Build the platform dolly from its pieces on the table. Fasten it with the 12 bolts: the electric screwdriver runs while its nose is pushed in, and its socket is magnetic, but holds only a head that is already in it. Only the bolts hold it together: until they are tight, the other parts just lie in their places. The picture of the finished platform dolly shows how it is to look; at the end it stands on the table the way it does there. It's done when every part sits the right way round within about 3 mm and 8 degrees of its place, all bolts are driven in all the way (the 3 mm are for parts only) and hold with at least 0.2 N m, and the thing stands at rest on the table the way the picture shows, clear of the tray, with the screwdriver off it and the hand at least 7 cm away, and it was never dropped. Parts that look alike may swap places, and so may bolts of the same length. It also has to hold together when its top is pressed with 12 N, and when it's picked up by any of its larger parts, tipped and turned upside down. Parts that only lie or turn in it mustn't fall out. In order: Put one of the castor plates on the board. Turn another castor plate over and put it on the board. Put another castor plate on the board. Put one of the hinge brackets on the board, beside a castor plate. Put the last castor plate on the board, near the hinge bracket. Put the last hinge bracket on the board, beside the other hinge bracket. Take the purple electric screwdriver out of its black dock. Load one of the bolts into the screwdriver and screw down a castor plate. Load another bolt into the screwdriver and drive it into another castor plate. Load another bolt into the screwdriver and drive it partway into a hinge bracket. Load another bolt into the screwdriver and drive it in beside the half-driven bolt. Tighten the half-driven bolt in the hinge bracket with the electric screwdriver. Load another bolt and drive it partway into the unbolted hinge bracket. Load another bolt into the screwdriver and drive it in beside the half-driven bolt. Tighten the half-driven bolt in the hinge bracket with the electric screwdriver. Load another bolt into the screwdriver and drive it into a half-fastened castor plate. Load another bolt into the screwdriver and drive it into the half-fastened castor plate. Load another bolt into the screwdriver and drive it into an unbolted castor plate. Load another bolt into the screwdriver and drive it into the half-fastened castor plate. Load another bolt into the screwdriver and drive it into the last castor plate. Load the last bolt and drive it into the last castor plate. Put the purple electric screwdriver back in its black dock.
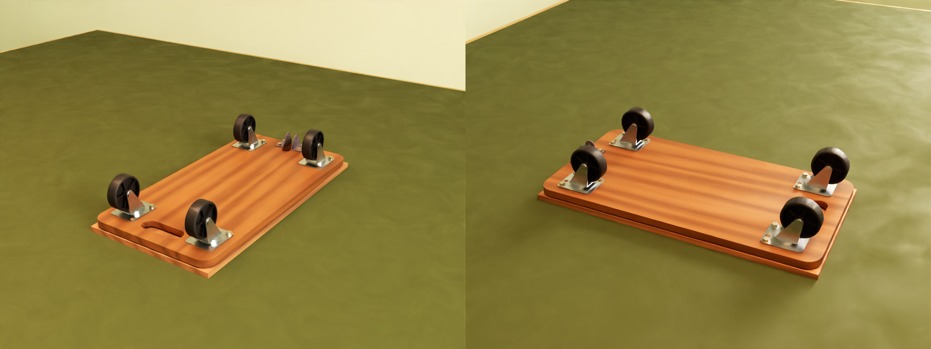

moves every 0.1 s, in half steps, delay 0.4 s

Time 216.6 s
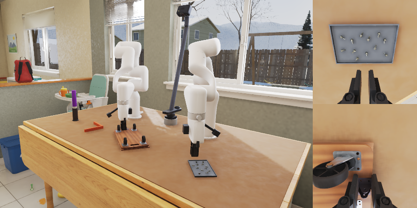C513 R446618599500600500468500595022e452486673 L544606479500600500506500400012e561489568

hold
hold
hold
hold
hold
hold
R500500500500500500514
R500500500500500500505
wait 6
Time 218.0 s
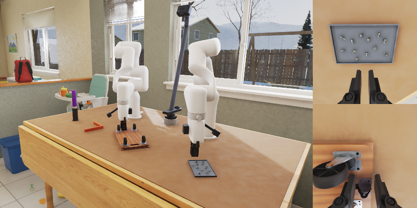C513 R446618599500600500468500595027e452486673 L544606479500600500506500400012e561489568

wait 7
R500492500
R501476499
R501458499500500500533
R497444500500498500500
R489432506500496500500
R474420514500494500500
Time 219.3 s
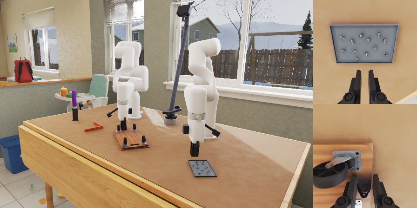C513 R446617599500600500468500595027e453485675 L544606479500600500506500400012e561489568

R463412523501490499500
R456408528501488499500
R450406528501488501500
R450408528503488500500
R450410528503486500500
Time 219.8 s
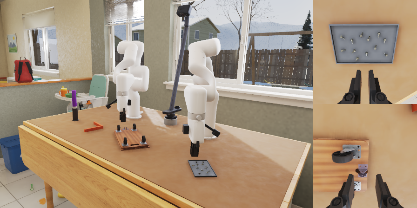C513 R443599601500600499464501593046e459484693 L544606479500600500506500400012e561489568

R446410530503486500500
R441414533503486500500
R432420536501484499500
R425432538501480499500
R421450542503478500500
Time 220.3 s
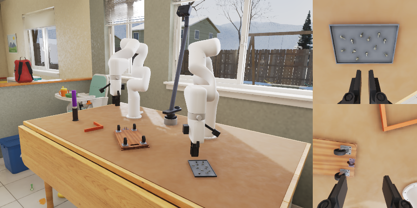C513 R431575608500600499453501588060e464487708 L544606479500600500506500400012e561489568

R414464547501478501500
R413486551501476501500
R411502554501476501500
R410506551503476500500
R405502551500476500500
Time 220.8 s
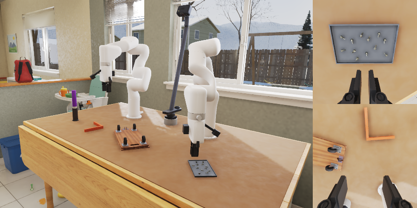C513 R412557619501600499438501578060e464488712 L544606479500600500506500400012e561489568

R409504550500474500500
R406502556501474501500
R411500554501474501500
R406496556499476501500
R410494551500476500500
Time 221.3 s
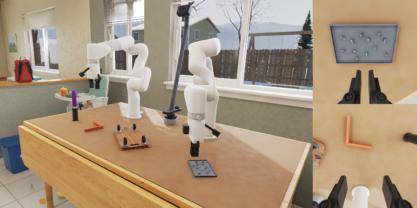C513 R387556633501600500421501561060e460487709 L544606479500600500506500400012e561489568

R410490548501476501500
R414492547500476500500
R419494545499478501500
R432504536499482501500
R453514522501486501500
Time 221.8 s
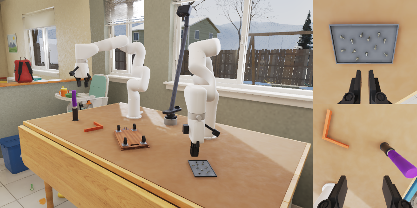C513 R362555648501600500409501541060e453485700 L544606479500600500506500400012e561489568

R478526510501494501500
R493526502
hold
hold
hold
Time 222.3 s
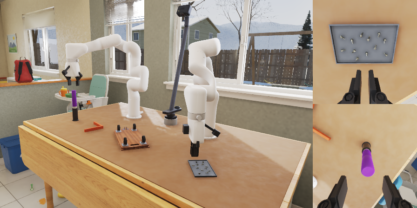C513 R344557657501600500403501524060e445485690 L544606479500600500506500400012e561489568

hold
R501500499
hold
hold
hold
